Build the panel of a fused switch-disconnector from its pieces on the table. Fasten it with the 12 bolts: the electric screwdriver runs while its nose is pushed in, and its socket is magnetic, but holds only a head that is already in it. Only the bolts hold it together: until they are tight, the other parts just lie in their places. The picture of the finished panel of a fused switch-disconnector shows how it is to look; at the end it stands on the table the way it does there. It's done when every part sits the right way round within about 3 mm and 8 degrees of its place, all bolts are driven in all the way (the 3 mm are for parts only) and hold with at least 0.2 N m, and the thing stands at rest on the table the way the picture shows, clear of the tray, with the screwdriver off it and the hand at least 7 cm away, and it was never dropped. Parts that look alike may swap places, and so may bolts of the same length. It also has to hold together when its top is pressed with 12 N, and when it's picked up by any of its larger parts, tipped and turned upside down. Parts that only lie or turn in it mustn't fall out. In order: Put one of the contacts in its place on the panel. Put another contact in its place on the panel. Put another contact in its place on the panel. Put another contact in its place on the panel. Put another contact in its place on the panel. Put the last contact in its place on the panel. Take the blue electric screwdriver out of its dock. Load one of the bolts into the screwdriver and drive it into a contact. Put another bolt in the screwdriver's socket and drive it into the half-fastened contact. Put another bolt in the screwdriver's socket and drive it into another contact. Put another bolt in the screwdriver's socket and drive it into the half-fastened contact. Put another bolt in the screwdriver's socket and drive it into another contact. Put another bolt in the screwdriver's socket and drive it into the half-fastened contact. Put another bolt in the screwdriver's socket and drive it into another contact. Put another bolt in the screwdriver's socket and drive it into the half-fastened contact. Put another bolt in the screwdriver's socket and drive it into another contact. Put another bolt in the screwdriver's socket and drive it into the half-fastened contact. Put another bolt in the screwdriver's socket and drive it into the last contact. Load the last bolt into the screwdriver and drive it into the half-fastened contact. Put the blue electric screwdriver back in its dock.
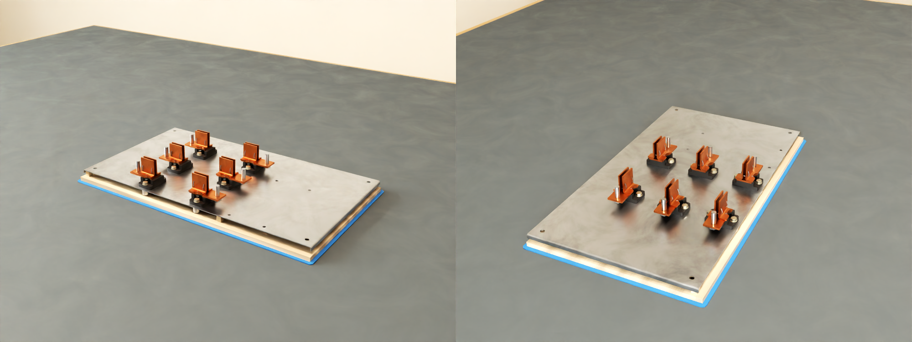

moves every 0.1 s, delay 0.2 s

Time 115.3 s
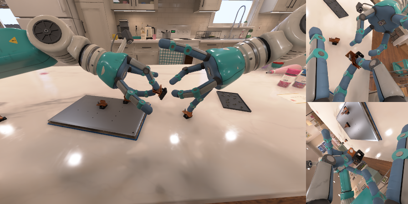C534 R515523305412547508499514401032t500477623i593500611m500523623r404500609e623501261 L499528306589545493544411489002t500507623i583500619m500491623r421500620e388512278

R509493498 L488502508519510514500
L483504510525515519500
L481505512527519522500
L481505512525521523500
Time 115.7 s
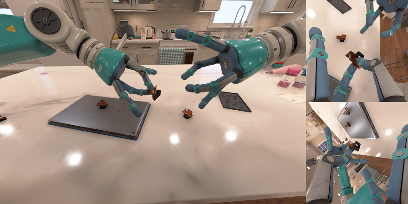C534 R521520309412547508498514401032t500477623i594500611m500523623r404500608e627498262 L496529314578563494556427460002t500507623i583500619m500491623r421500620e389503288

L482505513523523523500
L481506513521525524500
L481506513519528525500
L481505513517530526500
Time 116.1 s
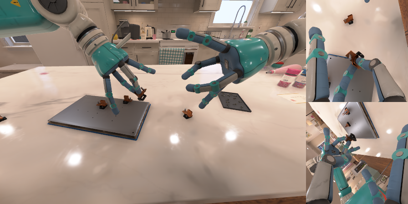C534 R520521305412547508499514401032t500477623i594500611m500523623r404500608e626499259 L485534316551586499553468422002t500507623i583500619m500491623r421500620e391492291

L481505513514530526500
L481505512510529525500
L483506511507528524500
L484508511505527523500
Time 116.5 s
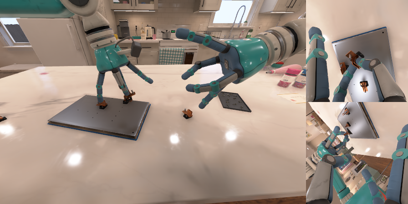C534 R519521305412547508499514401032t500477623i594500611m500523623r404500608e626499259 L476537322515599504518501402002t500507623i583500619m500491623r421500620e399482297

L487511509503523520500
L492513505501515513500
L495513503501508507500
L497511500500503503500
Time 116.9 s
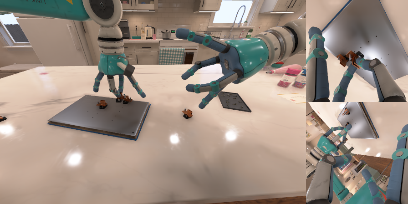C534 R519521305412547508499514401032t500477623i594500611m500523623r404500608e626499259 L470543326489599508484506401002t500507623i583500619m500491623r421500620e407479301

L499507499500501501500
hold
hold
hold
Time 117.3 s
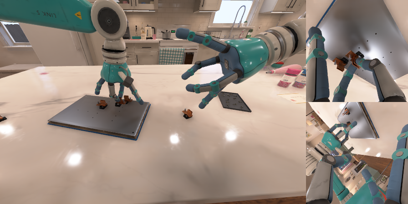C534 R520521305412547508499514401032t500477623i594500611m500523623r404500608e626499259 L469547327487599509481506402002t500507623i583500618m500491623r421500620e408481301

hold
hold
hold
hold
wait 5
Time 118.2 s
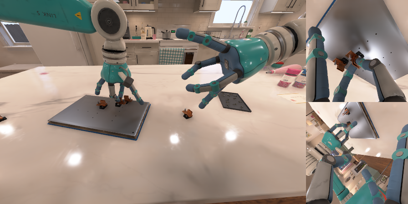C534 R519521305412547508499514401032t500477623i594500611m500523623r404500608e626499259 L469547327487599509481506402002t500507623i584500618m500491623r421500620e408481301

hold
hold
hold
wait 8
L501501499
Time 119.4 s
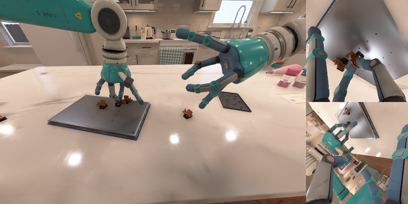C534 R519521305412547508499514401032t500477623i594500611m500523623r404500608e626499259 L469547327487599509481506402002t500507623i584500618m500491623r421500620e408481301

L501505500499500500500
L501509500498500500500
L501509500497500499500
L500506499
L500503499
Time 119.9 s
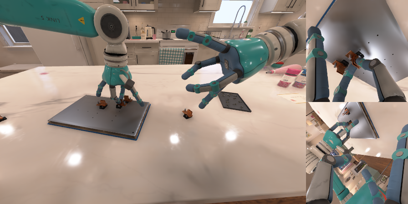C534 R519521305412547508499514401032t500477623i594500611m500523623r404500608e626499259 L469550327487599506481504402002t500507623i584500618m500491623r421500620e409483301

L500501499
L500500500
hold
L500499499
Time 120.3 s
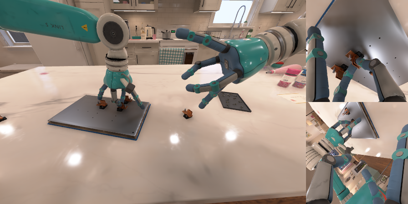C534 R520521305412547508499514401032t500477623i594500611m500523623r404500608e626499259 L469552327487599505481503402002t500507623i584500618m500491623r421500620e409484300

hold
hold
hold
hold
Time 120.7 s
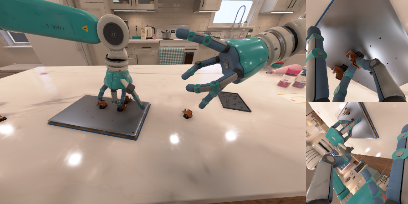C534 R519521305412547508499514401032t500477623i594500611m500523623r404500608e626499259 L469552327487599505481503402002t500506623i585500618m500491623r421500620e409484300

hold
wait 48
Lt500497499i501500500m500503499
Lt500501500m500499500
Lt500502500m500498500
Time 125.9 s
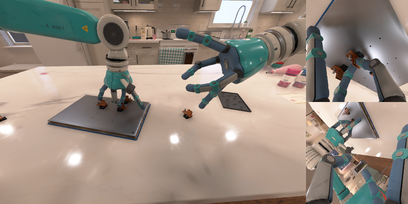C534 R520521305412547508499514401032t500477623i594500611m500523623r404500608e626499259 L469552327487599505481503402002t500507623i585500617m500491623r421500620e409484300

Lt500503500m500497500
Lt500504500i499500501m500496500
Lt500509500i504500497m500492500r494500496
Li507500495m500494500r490500494
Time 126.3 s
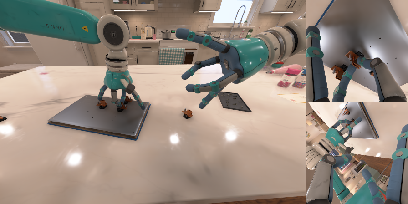C534 R520521305412547508499514401032t500477623i594500611m500523623r404500608e626499259 L469552327487599505481503402010t500511624i586500617m500487623r421500620e409484300

Li508500494r487500491
Lr489500493
Li506500495r492500494
Li503500497
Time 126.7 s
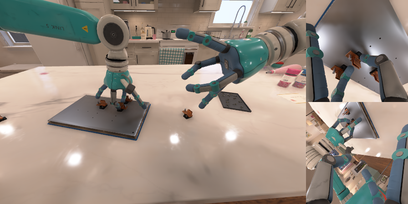C534 R520521305412547508499514401032t500477623i594500611m500523623r404500608e626499259 L469552327487599505481503402021t500517624i592500612m500482623r409500612e409484300

Li503500497
Lr499500499
L500497499
L500495499
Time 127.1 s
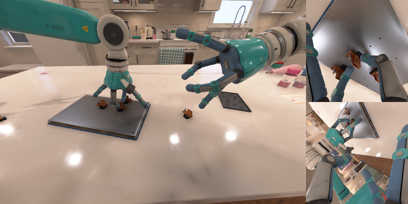C534 R520521305412547508499514401032t500477623i594500611m500523623r404500608e626499259 L469552327487599505481503402022t500517624i595500609m500482623r404500609e409484300

L500492499
L500487499
L499481499
L499477499
